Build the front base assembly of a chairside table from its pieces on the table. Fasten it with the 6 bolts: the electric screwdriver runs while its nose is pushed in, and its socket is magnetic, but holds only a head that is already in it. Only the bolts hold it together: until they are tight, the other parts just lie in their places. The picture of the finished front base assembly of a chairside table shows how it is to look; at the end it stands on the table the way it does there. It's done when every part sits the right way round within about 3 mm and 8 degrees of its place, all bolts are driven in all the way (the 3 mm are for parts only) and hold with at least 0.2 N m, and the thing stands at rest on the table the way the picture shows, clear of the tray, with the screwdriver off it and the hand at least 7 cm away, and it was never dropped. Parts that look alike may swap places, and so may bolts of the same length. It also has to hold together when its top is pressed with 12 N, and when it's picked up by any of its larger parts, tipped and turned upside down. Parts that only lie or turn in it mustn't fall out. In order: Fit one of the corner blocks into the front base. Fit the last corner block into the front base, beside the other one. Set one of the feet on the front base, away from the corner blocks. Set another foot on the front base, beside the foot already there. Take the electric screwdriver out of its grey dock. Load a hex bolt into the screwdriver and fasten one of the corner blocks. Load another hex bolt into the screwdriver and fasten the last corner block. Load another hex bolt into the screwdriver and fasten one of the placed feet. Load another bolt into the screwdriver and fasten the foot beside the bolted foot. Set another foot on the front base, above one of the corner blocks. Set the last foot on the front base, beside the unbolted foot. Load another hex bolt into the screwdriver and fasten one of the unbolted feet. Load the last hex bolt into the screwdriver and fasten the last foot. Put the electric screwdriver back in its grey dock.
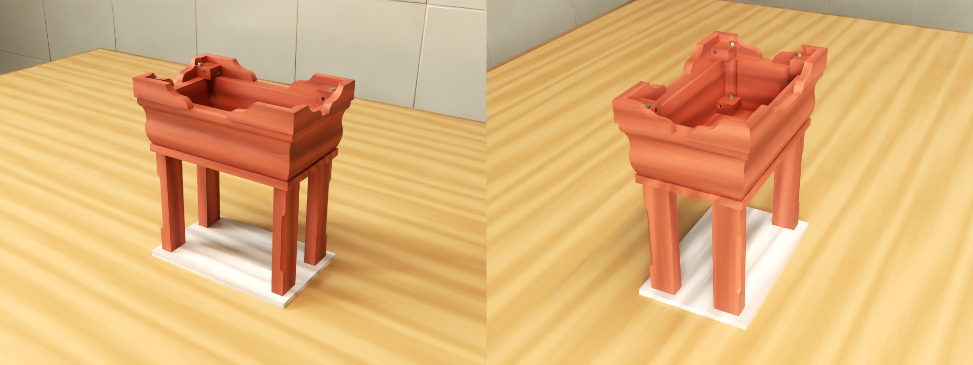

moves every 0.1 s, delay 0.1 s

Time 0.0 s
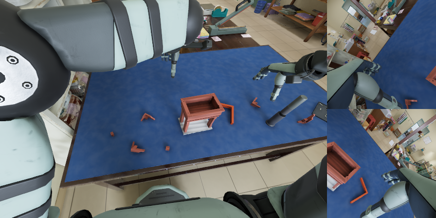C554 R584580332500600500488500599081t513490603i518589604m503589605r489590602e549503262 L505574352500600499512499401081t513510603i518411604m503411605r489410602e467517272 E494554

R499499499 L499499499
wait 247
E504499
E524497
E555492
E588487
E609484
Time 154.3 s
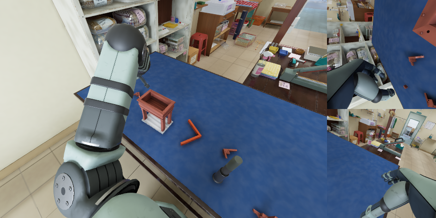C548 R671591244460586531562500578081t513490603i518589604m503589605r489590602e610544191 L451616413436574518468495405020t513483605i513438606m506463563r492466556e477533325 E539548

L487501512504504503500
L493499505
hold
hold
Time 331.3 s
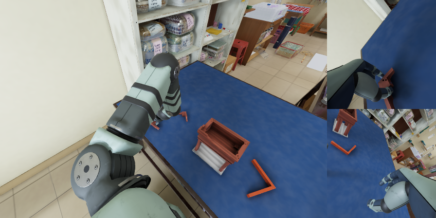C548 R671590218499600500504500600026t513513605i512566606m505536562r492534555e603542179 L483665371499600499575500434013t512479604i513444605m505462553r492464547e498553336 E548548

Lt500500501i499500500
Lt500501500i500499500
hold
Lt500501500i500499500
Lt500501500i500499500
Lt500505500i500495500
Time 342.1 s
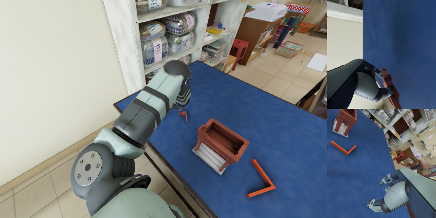C548 R671590218499600500504500600026t513513605i512566606m505536562r492534555e603542179 L485658372468585459556482419013t513479604i513445605m506463554r492464548e506556332 E548548

L499497500503514477500t501487497m500500499
L499498501503514477500t501485496i502514496
L499499502503514478500
L499499501503513478500
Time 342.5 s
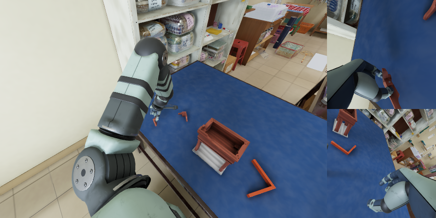C548 R671590218499600500504500600026t513513605i512566606m505536562r492534555e603542179 L486658373491594468528472408013t513479604i513445605m506462553r492464547e489543335 E548548

L499499501503513479500
L499500501503512480500t501487497i501513496
L499500500502512481500
L499501500502512482500i501512496
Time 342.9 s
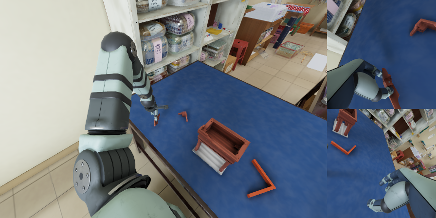C548 R671590218499600500504500600026t513513605i512566606m505536562r492534555e603542179 L487658373515595472500472404013t513479604i513445605m506462553r492464547e468540338 E548548

L499501501502511483500t501488497
L499502501502510484500t501489497i502511497
L499502501502509484500
L499501500502509485500t501488497
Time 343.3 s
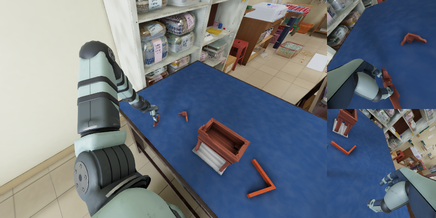C548 R671590219499600500504500600026t513513605i512566606m505536562r492534555e604542179 L488659374534589471478478405013t513479604i513445605m506462553r492464547e451546339 E548548

L500502500502509486500t501486497i502513496
L500502500502508487500t502485497i502514496
L500502501501507488500
L500502501501506489500t502487496i502513496
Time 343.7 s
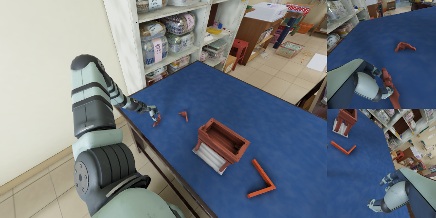C548 R671590219499600500504500600026t513513605i512566606m505536562r492534555e604542179 L489659374548582468462487409013t513479604i513445605m506462553r492464547e440556339 E548548

L500503500501506490500t501489497i502511497
L500503500501506491500t500491498i501510498
L500503500501505492500
L501504500501504493500i501510497
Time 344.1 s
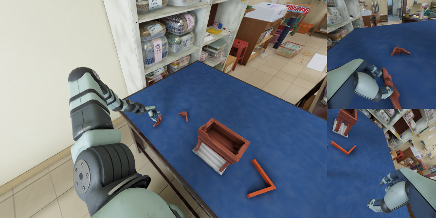C548 R671590219499600500504500600026t513513605i512566606m505536562r492534555e604542179 L489661374556575465452495412013t513479604i513444606m506462553r492464547e433566338 E548548

L500504500501504494500t501493499i501508498
L500505500501502496500t501494499i501506499
L500507500t500495499i500505499m500500502r500501501
L499507499i500504499r500501502
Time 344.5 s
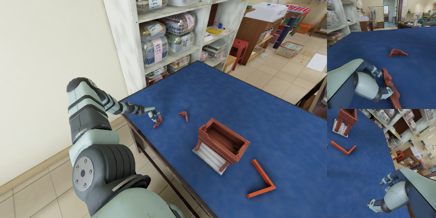C548 R671590219499600500504500600026t513513605i512566606m505536562r492534555e604542179 L490663375560571463448499415014t513480605i513444606m506462553r492464547e428574336 E548548

L499505499t500497499i500503499m500501503
Lm500501503r500501503
Lm500500503
Lt500492498i501507498
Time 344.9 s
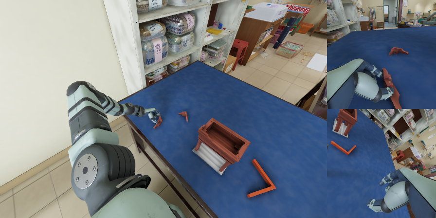C548 R671590219499600500504500600026t513513605i512566606m505536562r492534555e604542179 L490665375560571463448500415014t513480604i512444605m506464556r492465550e427577335 E548548

Lt501487498i502512497m500499500r500500499
Lt502483496i503516495m500500498
Lt502482495i503517494r500500498
Lt500491498i501509498m500500499r500500499
Lt500501500i499500500m500500501r500500501
Li500499500
Lt500501500i500499500
Lt500501500i500499500m500500501
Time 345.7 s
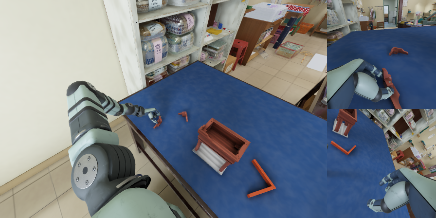C548 R671590219499600500504500600026t513513605i512566606m505536562r492534555e604542179 L490665375560571463448499414015t513481605i513443605m506463557r492465550e427577335 E548548

Lt500501500i500499500
Lt500505500i500495500
Lt500507500i500492500m500500502r500501502
Lm500500504r500501504
Lt500503500
Li500498500m499500503r500500503
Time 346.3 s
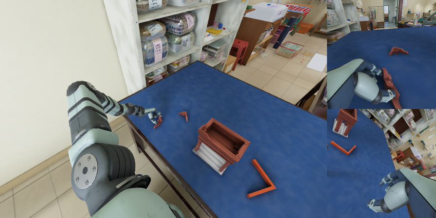C548 R671590219499600500504500600026t513513605i512566606m505536562r492534555e604542179 L490665375560571463448499414025t513487605i513436605m506463559r492466552e427577335 E548548

hold
hold
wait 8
L499499500e497502498
L496495502
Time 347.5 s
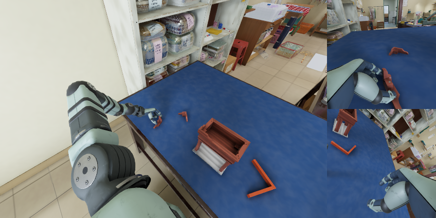C548 R671590219499600500504500600026t513513605i512566606m505536562r492534555e604542179 L490665375560571463448499414027t513488605i513434605m505463562r492466555e427577335 E548548

L492491504
L488486505
L484481504500501500500
L481476494501502501500
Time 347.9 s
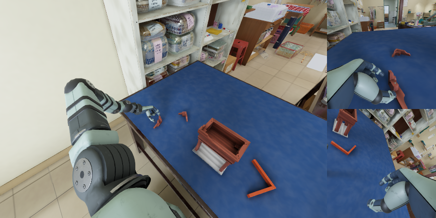C548 R671590219499600500504500600026t513513605i512566606m505536562r492534555e604542179 L486661377560571463448499414027t513488605i513434605m505463562r492466555e427575335 E548548

L477474483502504502500
L477472479504510506500
L481473478507517509500
L487478481508521511500
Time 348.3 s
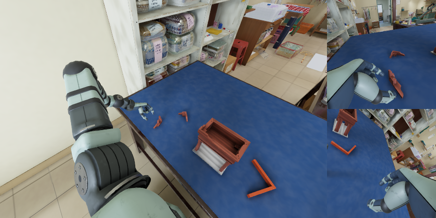C548 R672590219499600500504500600026t513513605i512566606m505536562r492534555e604542179 L476649371550577461439500421027t513488605i513434605m505463562r492466555e433560337 E548548

L491483485508522511500
L495486487507523511500
L497488489506523510500
L499490490506524510500
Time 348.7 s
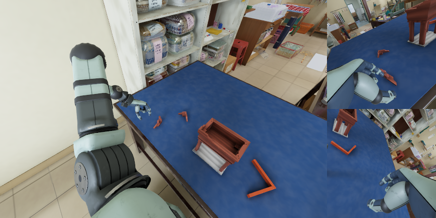C548 R671590219499600500504500600026t513513605i512566606m505536562r492534555e604542179 L472642364523588458416495445027t513488605i513434605m505463562r492466555e445547337 E548548

L500492491506524510500
L502493492505524509500
L503494493504524508500
L503495493503524508500
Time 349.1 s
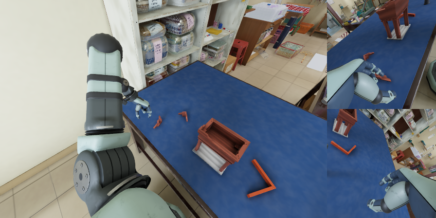C548 R671590219499600500504500600026t513513605i512566606m505536562r492534555e604542179 L472639361495593463403486478027t513488605i513434605m505463562r492466555e458541338 E548548

L504495493502524509500
L505496493501524508500
L505497494501525508500
L504498495500525507500
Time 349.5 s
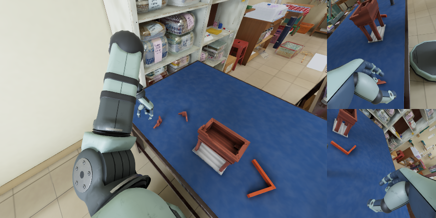C548 R671590219499600500504500600026t513513605i512566606m505536562r492534555e603542179 L473638358471591472405474514027t513488605i513434605m505463562r492466555e473539337 E548548

L505499495499525507500
L505500495499525507500
L506500496498525507500
L506500496497524507500
